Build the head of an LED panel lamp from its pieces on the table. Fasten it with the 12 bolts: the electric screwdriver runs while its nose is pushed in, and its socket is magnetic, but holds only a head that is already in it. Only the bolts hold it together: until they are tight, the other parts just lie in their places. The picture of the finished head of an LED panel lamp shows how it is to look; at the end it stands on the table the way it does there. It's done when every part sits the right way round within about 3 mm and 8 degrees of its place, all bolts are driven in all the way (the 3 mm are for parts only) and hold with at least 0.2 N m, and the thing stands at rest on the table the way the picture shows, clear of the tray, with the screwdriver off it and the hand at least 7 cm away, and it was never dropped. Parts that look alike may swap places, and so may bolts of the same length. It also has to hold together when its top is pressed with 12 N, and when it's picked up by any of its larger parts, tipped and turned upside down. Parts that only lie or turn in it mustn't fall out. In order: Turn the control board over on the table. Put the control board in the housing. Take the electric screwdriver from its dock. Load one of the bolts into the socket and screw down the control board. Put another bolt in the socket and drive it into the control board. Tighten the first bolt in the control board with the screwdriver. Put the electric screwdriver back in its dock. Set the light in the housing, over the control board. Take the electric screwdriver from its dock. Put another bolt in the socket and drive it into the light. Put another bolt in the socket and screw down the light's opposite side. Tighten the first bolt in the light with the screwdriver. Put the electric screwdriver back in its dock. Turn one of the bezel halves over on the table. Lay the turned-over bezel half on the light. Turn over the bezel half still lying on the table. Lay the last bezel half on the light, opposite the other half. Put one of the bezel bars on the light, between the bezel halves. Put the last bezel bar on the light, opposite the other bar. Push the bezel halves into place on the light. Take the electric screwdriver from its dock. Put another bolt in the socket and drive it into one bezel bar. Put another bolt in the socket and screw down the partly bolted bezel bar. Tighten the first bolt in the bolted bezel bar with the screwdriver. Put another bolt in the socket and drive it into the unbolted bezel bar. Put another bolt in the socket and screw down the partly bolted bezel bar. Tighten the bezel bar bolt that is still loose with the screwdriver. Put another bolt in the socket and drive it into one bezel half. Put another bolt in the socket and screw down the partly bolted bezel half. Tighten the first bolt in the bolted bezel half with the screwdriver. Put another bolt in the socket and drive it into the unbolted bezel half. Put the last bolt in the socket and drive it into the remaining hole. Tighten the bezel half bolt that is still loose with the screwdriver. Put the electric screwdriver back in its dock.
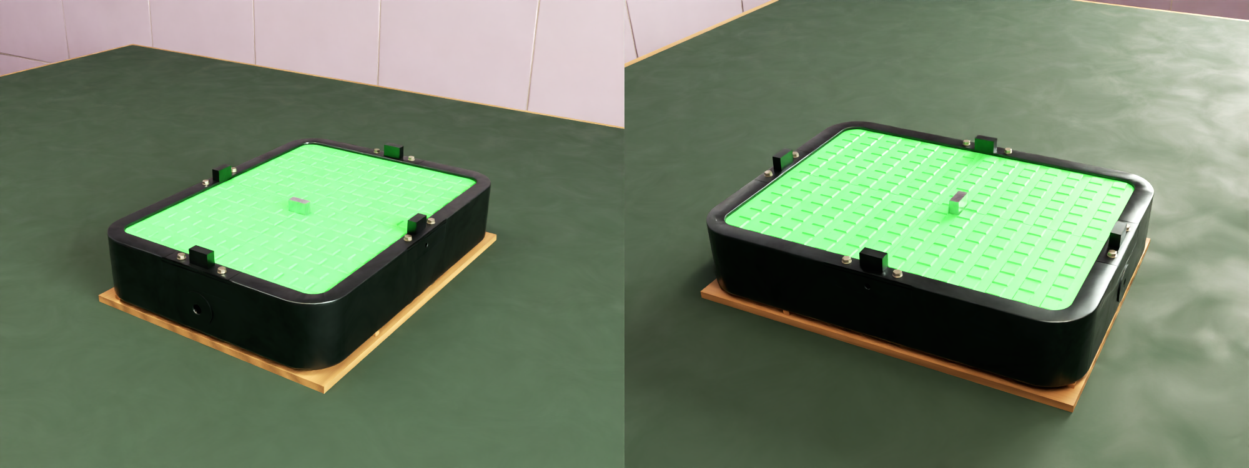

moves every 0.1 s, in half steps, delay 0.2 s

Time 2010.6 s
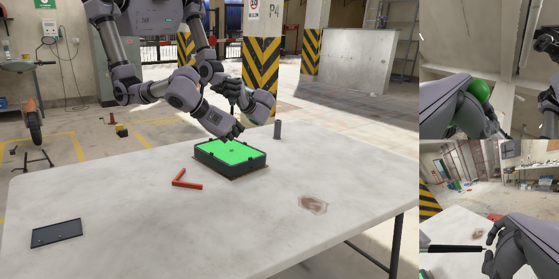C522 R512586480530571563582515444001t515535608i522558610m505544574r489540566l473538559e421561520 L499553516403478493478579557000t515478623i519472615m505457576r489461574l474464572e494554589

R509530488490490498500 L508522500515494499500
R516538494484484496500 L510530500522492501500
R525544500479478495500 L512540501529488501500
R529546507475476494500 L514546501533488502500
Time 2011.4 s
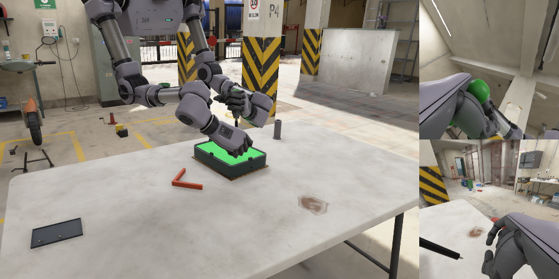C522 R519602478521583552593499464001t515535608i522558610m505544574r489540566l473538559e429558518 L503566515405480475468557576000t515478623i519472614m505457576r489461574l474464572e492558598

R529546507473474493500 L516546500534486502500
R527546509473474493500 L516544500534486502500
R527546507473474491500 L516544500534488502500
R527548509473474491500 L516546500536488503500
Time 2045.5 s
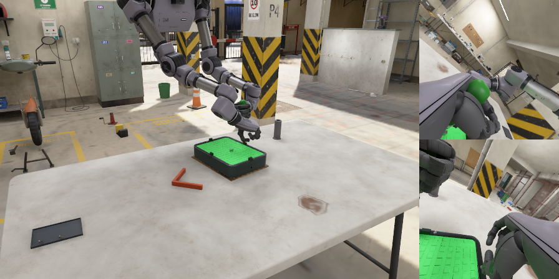C522 R539626562516598515597481515001t515535608i522558610m505544574r489540566l473538559e453547594 L519599595415500447447501585000t515478623i519472614m505457576r489461574l474464572e495561688

hold
hold
hold
hold
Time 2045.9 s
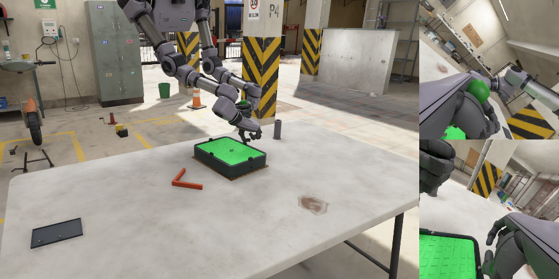C522 R539626562516598515597482515001t515535608i522558610m505544574r489540566l473538559e453547594 L519599595415500447447501585000t515478623i519472614m505457576r489461574l474464572e495561688

hold
hold
hold
hold
hold
hold
hold
Li499514487
hold
hold
Li499515487
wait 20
Li499514487
hold
hold
Li499515487
hold
hold
B501498502
B502497503
hold
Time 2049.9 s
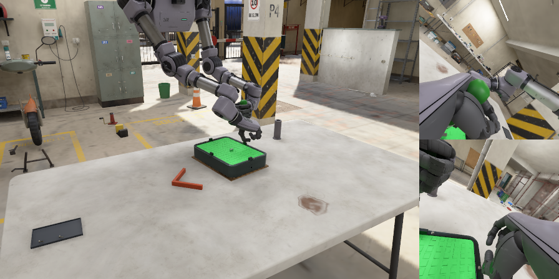C522 R539626562516598515597482515001t515535608i522558610m505544574r489540566l473538559e453547594 L519599595415500447447501585000t515478623i519472614m505457576r489461574l474464572e495561688

hold
hold
hold
hold
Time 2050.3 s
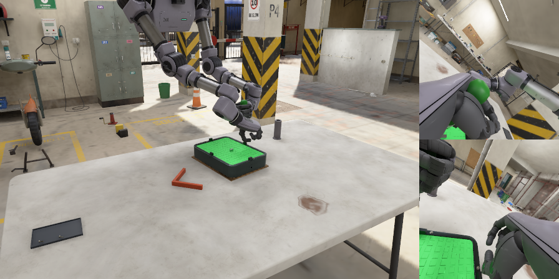C522 R540626562516597515597482515001t515535608i522558610m505544574r489540566l473538559e454547593 L520599595415500447447501585000t515478623i519472614m505457576r489461574l474464572e495561687

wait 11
Li499514487
hold
hold
Li499515487
hold
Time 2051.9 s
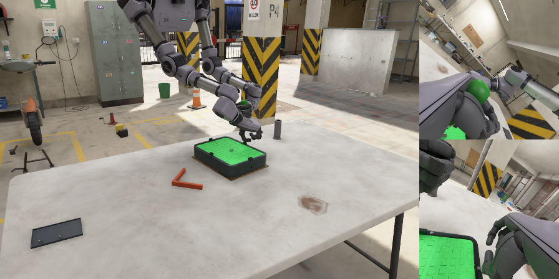C522 R540626561516598515597482515001t515535608i522558610m505544574r489540566l473538559e454547593 L520599595415500447447501585000t515478623i519472614m505457576r489461574l474464572e495561688

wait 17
R500508500e500508500 L500506500e500508500
R500516500e500518500 L500516500i499514487e500518500
R500518500e500520500 L500518500e500520500
R500510500
Li499515487
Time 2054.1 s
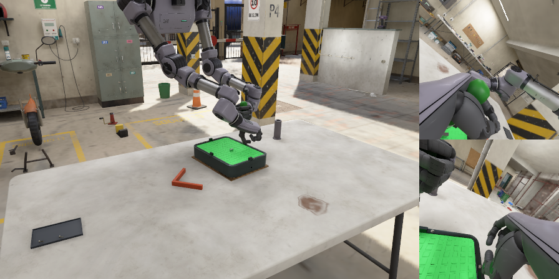C522 R540629562516598515597482515001t515535608i522558610m505544574r489540566l473538559e454550593 L519601595415500447447501585000t515479623i519472614m505457576r489461574l474464572e495564687

hold
hold
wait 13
L500502500
L500504500
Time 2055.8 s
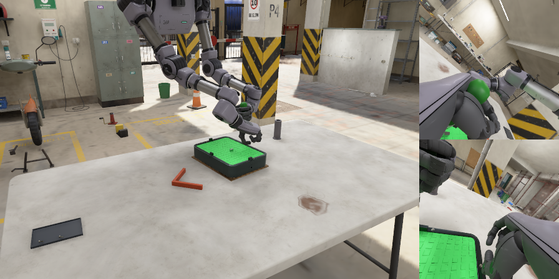C522 R540629562516598515597482515001t515535608i522558610m505544574r489540566l473538559e454550593 L520602595415500447447501585000t515478623i519472614m505457576r489461574l474464572e495564688

L502506500
L502508500
L500508500
Li499514487
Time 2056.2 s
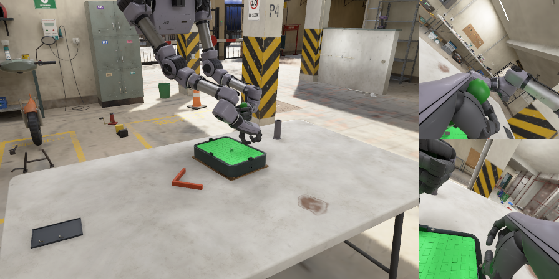C522 R540629562516598515597482515001t515535608i522558610m505544574r489540566l473538559e454550593 L520602594415500447447501585000t515478623i519472614m505457576r489461574l474464572e495564687

hold
L500504502
L500506502i499515487
hold
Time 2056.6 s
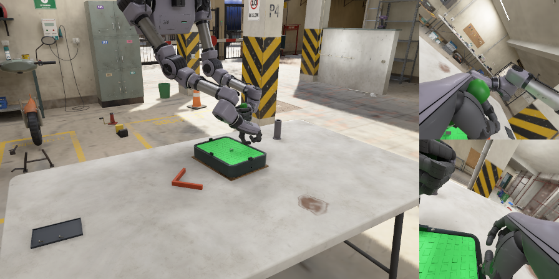C522 R540629562516598515597482515001t515535608i522558610m505544574r489540566l473538559e454550593 L520603594415501447447501585000t515478623i519472614m505457576r489461574l474464572e495564687

hold
hold
L501504502
hold
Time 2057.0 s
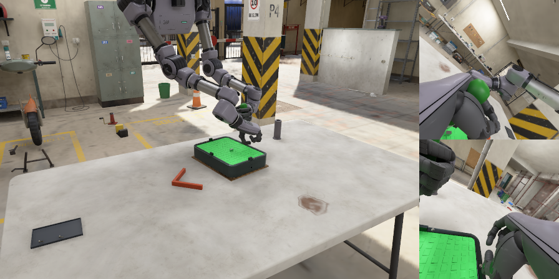C522 R540629562516598515597482515001t515535608i522558610m505544574r489540566l473538559e454550593 L520603594415501447447501585000t515478623i519472614m505457576r489461574l474464572e495564687

L500506502
hold
hold
hold
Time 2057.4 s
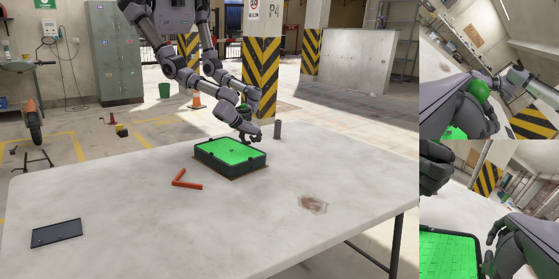C522 R540629562516598515597482515001t515535608i522558610m505544574r489540566l473538559e454550593 L520603594415501447447501585000t515478623i519472614m505457576r489461574l474464572e495564687

hold
hold
hold
L501506502
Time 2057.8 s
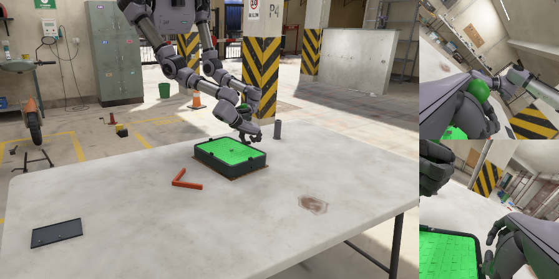C522 R540629562516598515597482515001t515535608i522558610m505544574r489540566l473538559e454550593 L520603594415501447447501585000t515478623i519472614m505457576r489461574l474464572e495564687

hold
hold
hold
hold
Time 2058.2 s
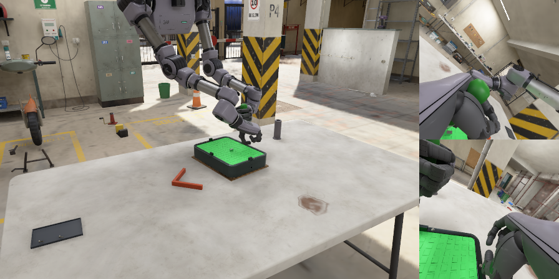C522 R540629562516598515597482515001t515535608i522558610m505544574r489540566l473538559e454550593 L520604594415501447447501585000t515478623i519472614m505457576r489461574l474464572e495564687

hold
hold
hold
hold
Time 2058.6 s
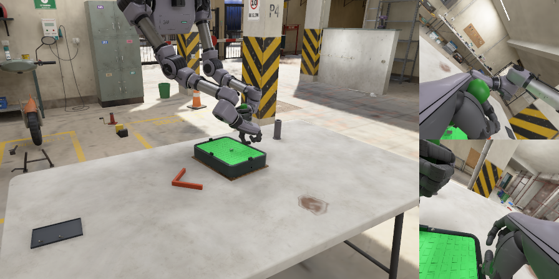C522 R540629562516598515597482515001t515535608i522558610m505544574r489540566l473538559e454550593 L520604594415501447447501585000t515478623i519472614m505457576r489461574l474464572e495564687

L500506502i499514487
hold
hold
L499504504i499515487
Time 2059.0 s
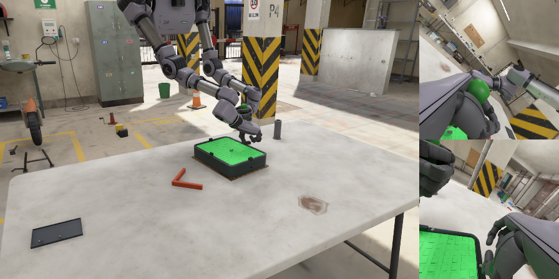C522 R540629561516598515597482515001t515535608i522558610m505544574r489540566l473538559e454550593 L520604594415501447447501585000t515478623i519472614m505457576r489461574l474464572e495564687

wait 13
R500492500e500494500 L500498502e507492498
R500480500e500482500 L500484502e507480498
R502470500e500470500 L500474502e507468498
R502472500e500470500 L502470500e507470498
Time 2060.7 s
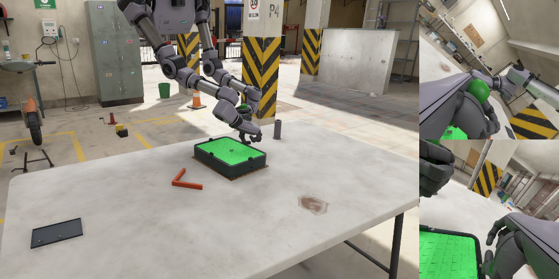C522 R540628561516598515597482515001t515535608i522558610m505544574r489540566l473538559e454548593 L519603594415501447447501585000t515478623i519472614m505457576r489461574l474464572e496562687

R500484500 L502484500
R498496500
hold
hold
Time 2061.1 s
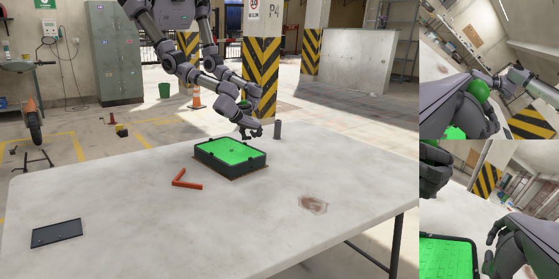C522 R540623561516598515597482515001t515535608i522558610m505544574r489540566l473538559e453544594 L520599595415500447447501585000t515478623i519472614m505457576r489461574l474464572e496558686

hold
Li499514487
hold
hold
Li499515487
hold
hold
hold
hold
hold
hold
hold
hold
hold
hold
hold
hold
hold
hold
hold
hold
hold
hold
hold
hold
Li499514487
hold
hold
Li499515487
hold
hold
hold
hold
hold
hold
hold
hold
hold
hold
hold
hold
hold
hold
hold
hold
hold
hold
hold
hold
Li499514487
hold
hold
Li499515487
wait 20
Li499514487
R498500500 L500494500
R494502501500498500500 L500488500
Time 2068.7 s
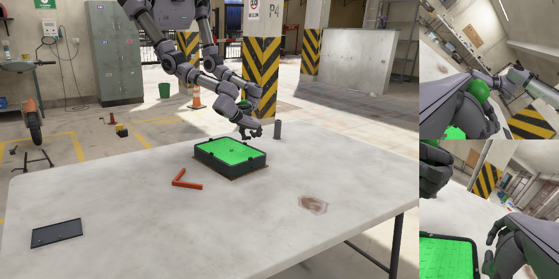C522 R540623561516598515597482515001t515535608i522558610m505544574r489540566l473538559e453545593 L520599595415500447447501585000t515479623i519472614m505457576r489461574l474464572e496558687

R477504503498494501500 L497480503497502497500i499515487
R458508504498490501500 L494474507492504498500
R435514507498486501500 L491468510488506497500
R418518507495482503500 L491462512484508496500
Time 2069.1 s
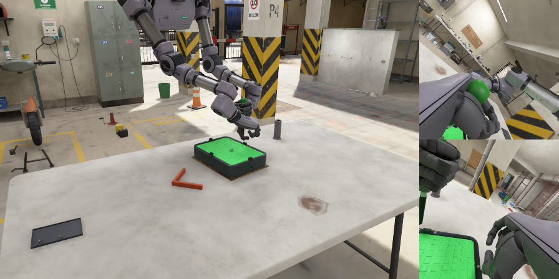C522 R535624562515598515597482519001t515535608i522558610m505544575r489540566l473538559e450548595 L519595595414499448448504585000t515478623i519472614m505457576r489461574l474464572e495559688

R406520506493480502500 L491460512480510497500
R404518507495478503500 L493462513478510497500
R399518508495478503500 L491460510478510497500
R401520509495478503500 L491458510480510497500
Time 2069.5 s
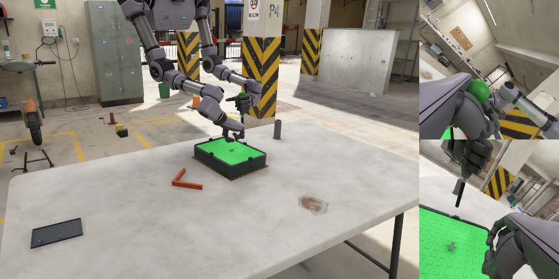C522 R515628564511599512593485534001t515535608i522558610m505544575r489540566l473538559e435555599 L517587598411494454454517587000t515478623i519472614m505457576r489461574l474464572e495559689

R399522508495478505500 L489456512481510495500
R400522506495476505500 L488456514479510495500
R404520505495478503500 L488458514478510497500
R402518507495478503500 L488456514478510497500
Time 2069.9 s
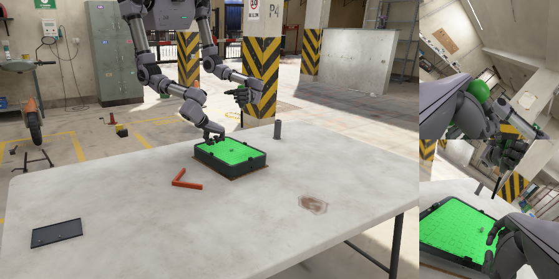C522 R494632566507599509587489549001t515535608i522558610m505544575r489540566l473538559e420560602 L514577601408490462461531586000t515478623i519472614m505457576r489461574l474464572e495559690

R402516505495478505500 L488458514478510497500
R404516504495478505500 L490460514480510497500
R403516503495478505500 L491458512478510497500
R402516505495478503500 L489456512479510495500
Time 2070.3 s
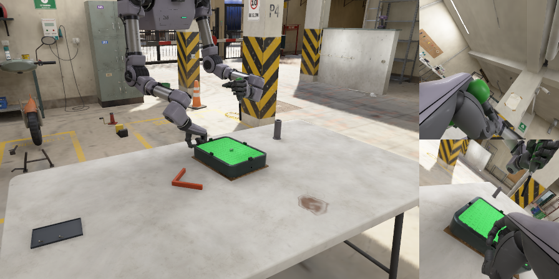C522 R473636567503600505578494563001t515535608i522558610m505544575r489540566l473538559e405561603 L512568605406486470467545583000t515478623i519472614m505457576r489461574l474464572e496559690

R400516505495478503500 L487456511479510495500
R398518506495476503500 L485456511478510497500
R398520506495476505500 L485456513478512497500
R402520507493478504500 L488456514478512497500
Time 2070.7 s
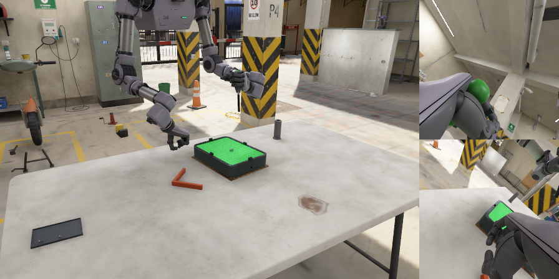C522 R451639568501600502566498575001t515535608i522558610m505544575r489540566l473538559e390559603 L509559608403484479474559577000t515478623i519472614m505457576r489461574l474464572e495559689

R406518506493480502500 L493458513481510495500
R417516504495482503500 L493462513483508496500i499514487
R431512504497484503500 L493468511484508498500
R454508503498488501500 L496476507488506499500
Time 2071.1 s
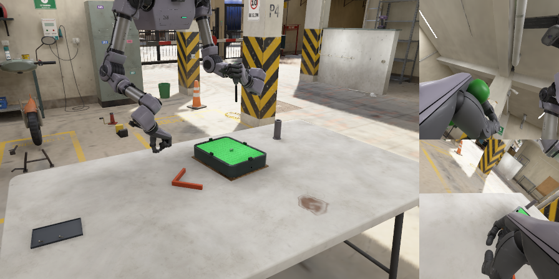C522 R431643569498600497554504584001t515535608i522558610m505544575r489540566l473538559e377556603 L507550611402484489481570569000t515479623i519472614m505457576r489461574l474464572e495559687

R473506502 L499484504492504498500i499515487
hold
hold
L500500500
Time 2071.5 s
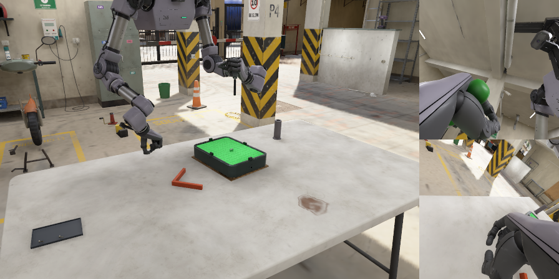C522 R424645570498600495549505587001t515535608i522558610m505544575r489540566l473538559e374554603 L506547612402484493483574565000t515478623i519472614m505457576r489461574l474464572e495558686

hold
hold
R500500500
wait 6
B500499501
B499493503
B498483507
B497473512
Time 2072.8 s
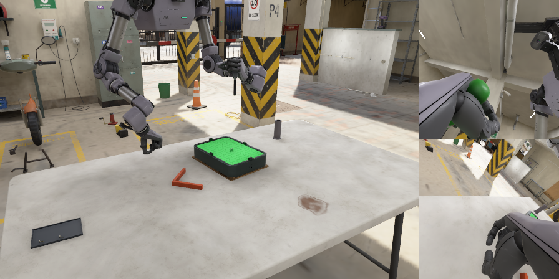C522 R424645570498600496549505587001t515535608i522558610m505544575r489540566l473538559e373554602 L506547612402484493483574565000t515478623i519472614m505457576r489461574l474464572e495558686

L497498497498500500500 B495463517
B494454521
Li499514487 B494446524
B494440527
